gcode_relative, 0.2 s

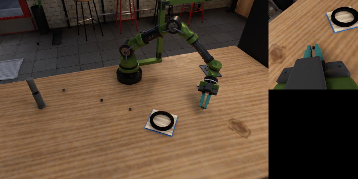R 424 294 53, 58 -50 -64, -66 -75 0, 15. Camera 1023 -227 782, -74 19 -65, 26 96 -2

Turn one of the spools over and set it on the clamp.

G91 G1 X16.9 Y-19.7 Z14.0 A4.9 B5.8 C1.1 S9.1
